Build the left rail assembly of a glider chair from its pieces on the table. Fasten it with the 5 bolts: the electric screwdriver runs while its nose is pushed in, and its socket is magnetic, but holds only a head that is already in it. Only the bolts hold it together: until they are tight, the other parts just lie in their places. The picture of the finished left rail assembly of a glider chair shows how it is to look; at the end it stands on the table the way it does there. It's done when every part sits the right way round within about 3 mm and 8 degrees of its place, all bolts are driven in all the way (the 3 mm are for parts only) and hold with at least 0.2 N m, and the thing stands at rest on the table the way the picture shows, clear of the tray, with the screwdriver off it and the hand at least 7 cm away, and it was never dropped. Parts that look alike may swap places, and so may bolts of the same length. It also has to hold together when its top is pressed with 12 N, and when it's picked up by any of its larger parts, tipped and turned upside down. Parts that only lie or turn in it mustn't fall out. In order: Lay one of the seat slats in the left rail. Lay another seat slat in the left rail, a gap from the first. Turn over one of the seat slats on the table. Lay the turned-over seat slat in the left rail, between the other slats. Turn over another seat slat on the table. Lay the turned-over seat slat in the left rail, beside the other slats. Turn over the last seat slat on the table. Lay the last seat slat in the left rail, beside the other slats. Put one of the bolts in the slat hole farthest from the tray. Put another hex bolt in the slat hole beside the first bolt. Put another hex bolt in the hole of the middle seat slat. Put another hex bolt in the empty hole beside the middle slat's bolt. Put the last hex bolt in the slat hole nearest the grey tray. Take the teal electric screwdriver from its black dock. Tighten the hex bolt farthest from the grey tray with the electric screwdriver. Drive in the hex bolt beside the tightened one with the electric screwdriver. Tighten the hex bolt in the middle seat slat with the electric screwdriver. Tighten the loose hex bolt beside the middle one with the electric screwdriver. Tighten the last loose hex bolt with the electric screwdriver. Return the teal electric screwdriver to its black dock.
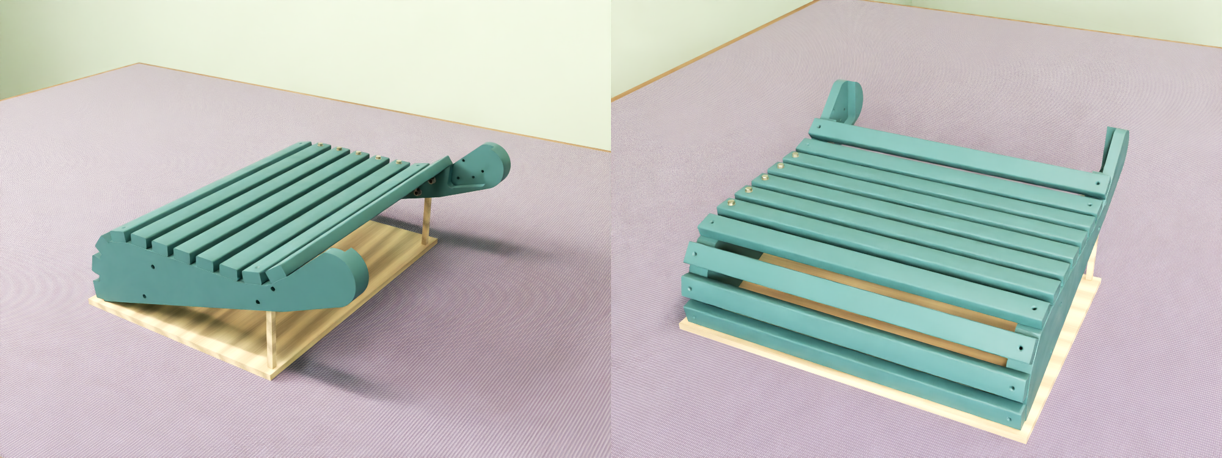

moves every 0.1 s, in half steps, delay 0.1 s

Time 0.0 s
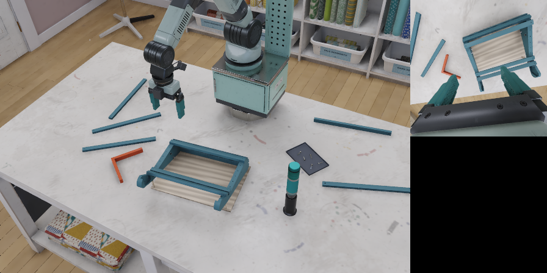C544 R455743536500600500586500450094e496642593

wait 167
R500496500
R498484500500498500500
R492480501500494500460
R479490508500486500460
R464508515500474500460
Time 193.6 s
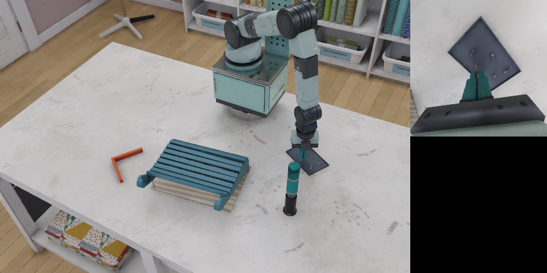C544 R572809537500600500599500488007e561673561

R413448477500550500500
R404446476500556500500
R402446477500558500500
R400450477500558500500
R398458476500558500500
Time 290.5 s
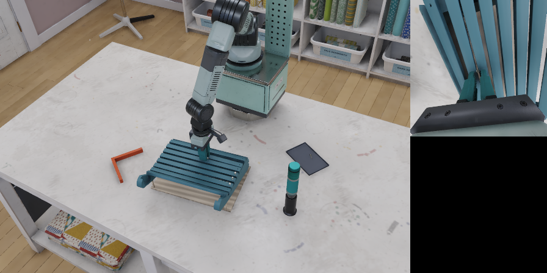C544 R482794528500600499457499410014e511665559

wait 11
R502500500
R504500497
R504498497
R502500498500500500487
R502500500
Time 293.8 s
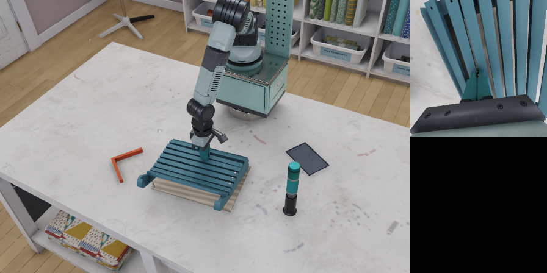C544 R483793528500600499457499410006e512664559

R502462500
R515460491
R535476482
R561492467
R583500455
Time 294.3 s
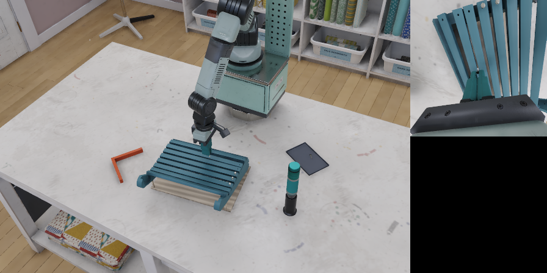C544 R486786526500600499457499410006e517660562

R593500451
R589500454
R571502463
R543508478
R521510490
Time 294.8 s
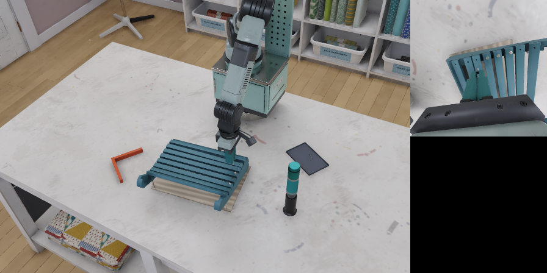C544 R509786514500600500457500410006e533664559

hold
hold
hold
hold
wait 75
R500504500
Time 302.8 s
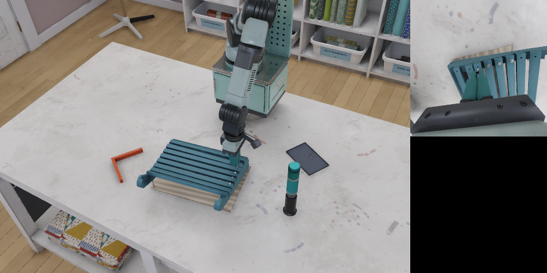C544 R510787514500600499457499410006e533664559

R500506500
R502508500
R502508500
R500506500
R500504500
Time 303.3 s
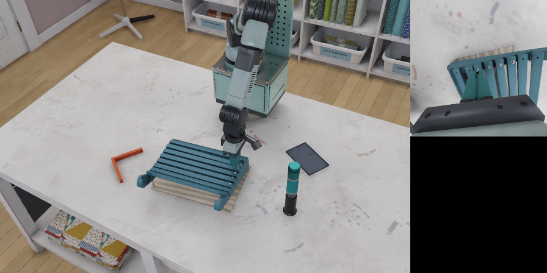C544 R510789514500600499457499410006e533665558

R500504500
R500504500
R500500500
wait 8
R498496500
hold
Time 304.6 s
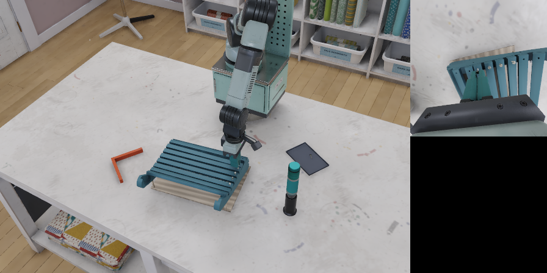C544 R510789514500600499457499410006e533665558

R500500500
R500504500
R500506500
R500506500
R500506500
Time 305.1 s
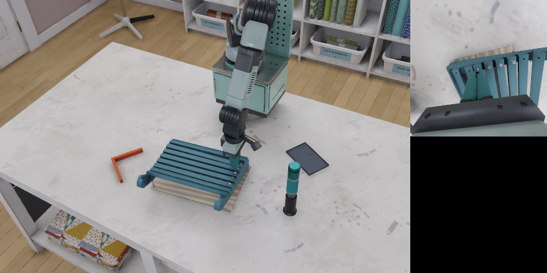C544 R510790514500600499457499410006e533666557

R500506500
R500506500
R500506500
R500506500
R500506500
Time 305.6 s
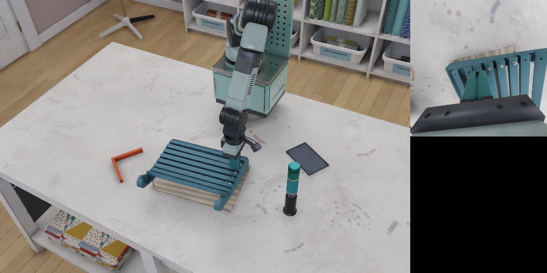C544 R510792514500600499457499410006e533667557

R500504500
R500502500
R500502500
hold
hold
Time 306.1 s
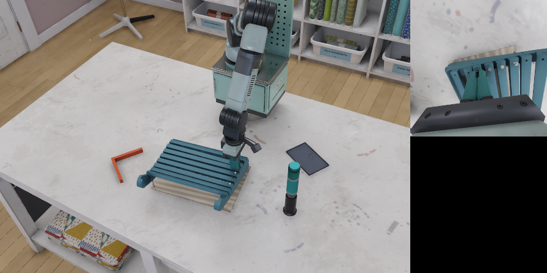C544 R510792514500600499457499410006e533667556

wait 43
R500500500500500500515
R500500500500500500506
hold
hold
hold
hold
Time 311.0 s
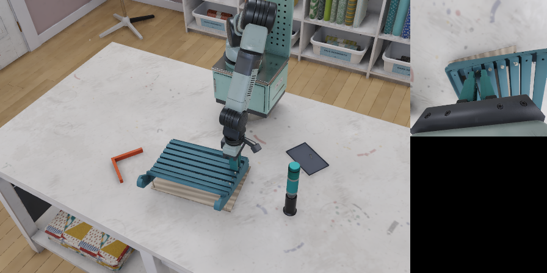C544 R510792514500600499457499410011e533667556

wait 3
R500492500
R500480500500500500505
R507476503500496500500
R515480505500488500500
R530490511500474500500
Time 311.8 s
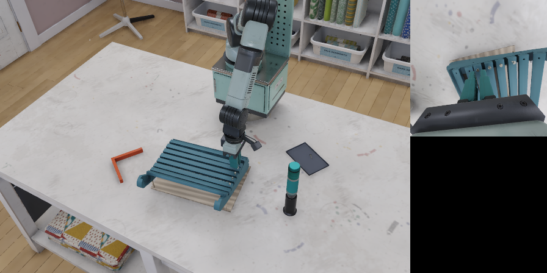C544 R511789514500600499459499409017e534664559

R550498516500460500497
R565502521500450500500
R578502527500440500500
R582504528500436500500
R584506528500434500500
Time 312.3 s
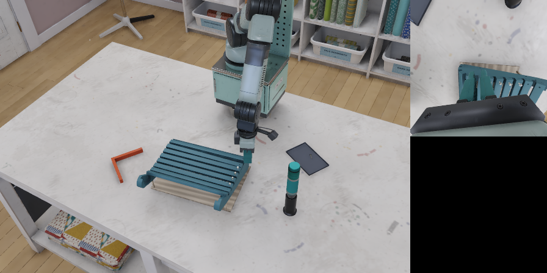C544 R526788519500600499500499400014e539661563

R582510526500436500500
R582512526500436500500
R582516528500436500500
R583518530502434500500
R582522528502434500500
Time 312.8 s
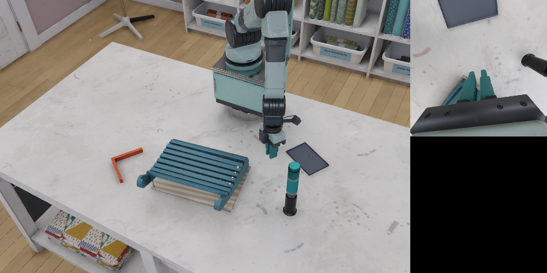C544 R546791525500600499550499414014e545660565

R582524528500434500500
R582526528500436500500
R582528528500436500500
R582532528500436500500
R580534524500438498500
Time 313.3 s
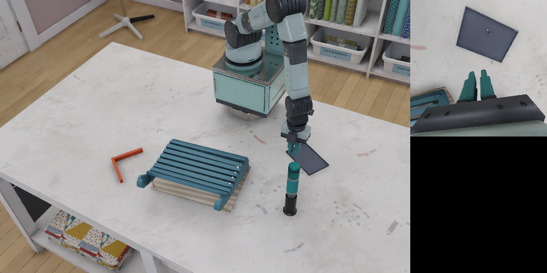C544 R569798534500600500592500462014e558666565

R571534522500444500500
R560528520500452500500
R541524513500468500500
R519524507500484500500
R509520503500494498500
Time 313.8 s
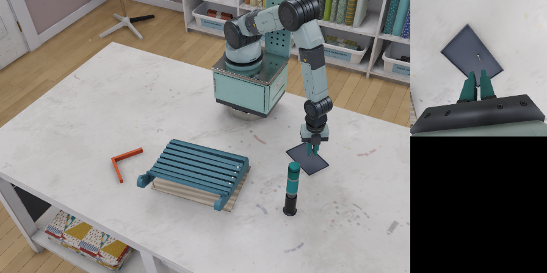C544 R584805538500600500600500501014e566671565

hold
R500502500
hold
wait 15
R499502506500498500500
R499506516500494500500
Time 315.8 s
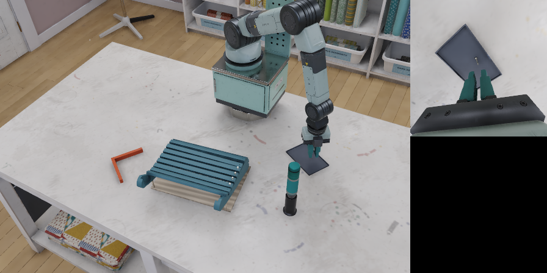C544 R585808539501600500600499503014e566673564

R497512531500488500500
R496518545500482500500
R496522545500482500500
R497526529500488500500
R498524513
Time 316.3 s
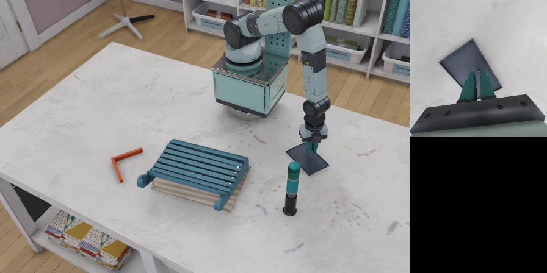C544 R584811547501600500599499515014e569674565

R499518504
R502512500
R500508500
R500506500
R500504500
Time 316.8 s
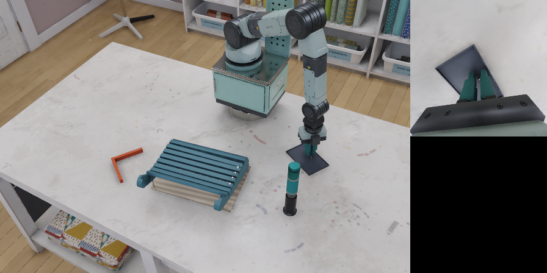C544 R584816549501600500599499516014e571678564

R500504500
hold
R500502500500500500497
hold
R500500500500500500497
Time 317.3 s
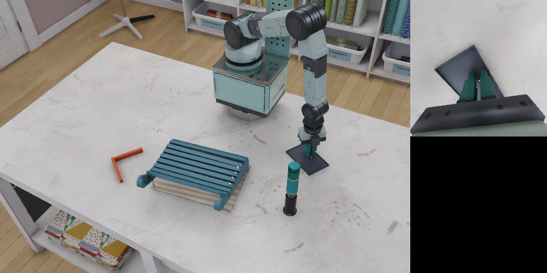C544 R584817549501600500599499516012e571678564

hold
R500500500500500500497
hold
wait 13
R500498500
R498486498
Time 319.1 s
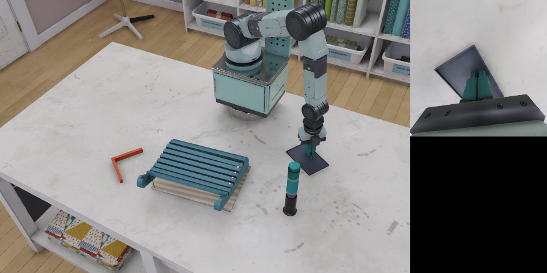C544 R584817549501600500599499516006e571678564

R493472497500504500500
R475464494500518500500
R452458490500532500500
R428450482500544500500
R413444479500554500500
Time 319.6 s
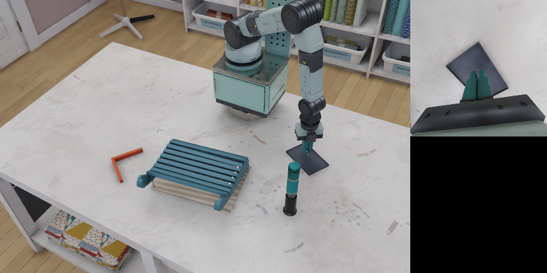C544 R577808547501600500600499501006e562669565

R409446480502560500500
R405448478502562502500
R402452477500564502500
R400458477500564500500
R400466475500566500500
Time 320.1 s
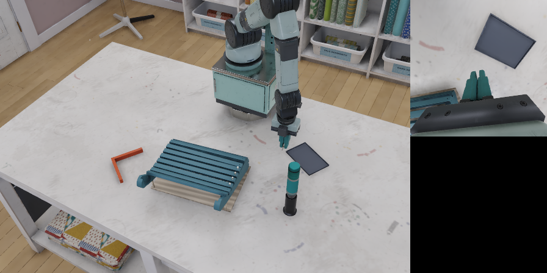C544 R553794541501600500585499448006e544658567

R398470474500568500500
R396474474500568500500e456486506
R396476474500566500500
R394482474500568502500
R396488474500568502500
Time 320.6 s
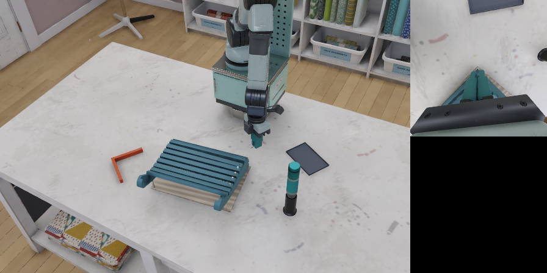C544 R525787534501600499540499408006e531654568

R400496477500566500500
R396502476500566500500
R396508476500566500500
R405512478500560500500
R422514482500550500500
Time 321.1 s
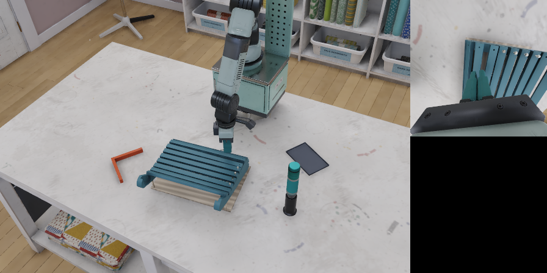C544 R502787529501600500487500401006e523658564

R441516486500538502500
R468520491500522502500
R485522497500510500500
R498514498
R500506500
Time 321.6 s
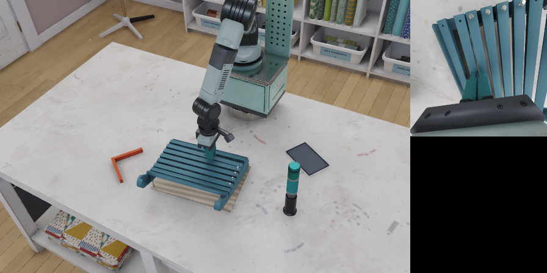C544 R488792526500600500459500409006e518664559

hold
hold
hold
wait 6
R500504500
R500506500
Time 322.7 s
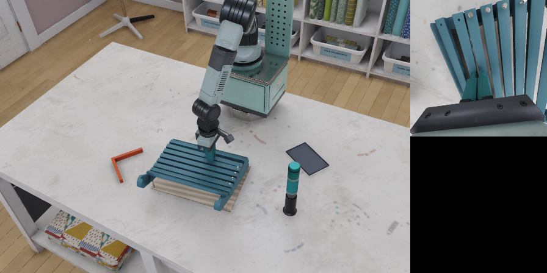C544 R488793526500600500459500409006e517664558

R500506500
R500504500
R500504500500500500507
hold
hold
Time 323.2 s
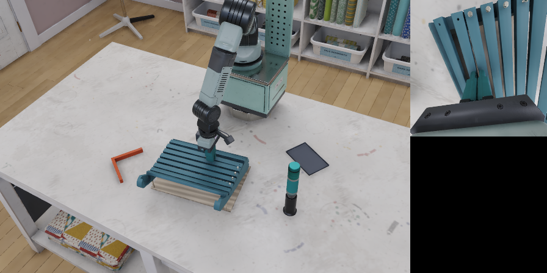C544 R488794526500600500459500409007e517665558

hold
hold
hold
hold
R494500503
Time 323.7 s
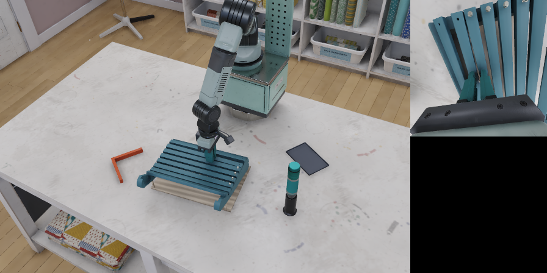C544 R488794526500600500459500409013e517665558

R487500504500498500500
R479500508
R477500510500498500500
R475498510500498500500
R479498508
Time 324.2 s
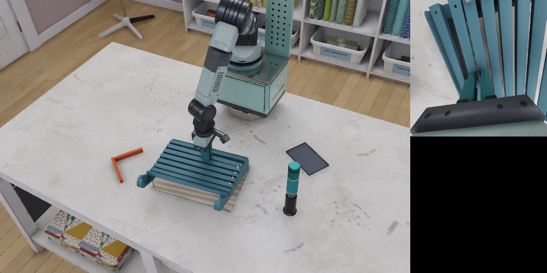C544 R483794528500600500460500408013e513665558

R487500504500498500500
R494500503
hold
hold
hold
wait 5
